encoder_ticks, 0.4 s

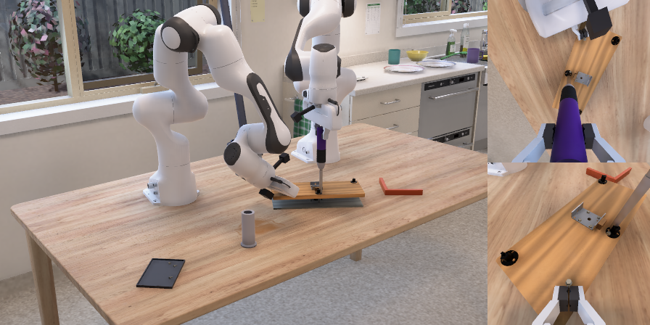R joints -20 19 42 153 93 36 16, 371 -125 68, -7 76 -64, 100 9 0, 2. L joints 36 3 9 127 0 50 -60, 439 -16 259, -1 -1 -100, -97 26 0, 30. Camera 1762 -1279 768, -77 55 -31, 59 81 -2
1825,2262,2525,3789,3101,2455,2228,2,2454,2077,2150,3492,2050,2621,1361,30

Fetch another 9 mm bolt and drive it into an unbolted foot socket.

1826,2267,2523,3787,3102,2452,2225,0,2454,2079,2150,3496,2049,2615,1365,0
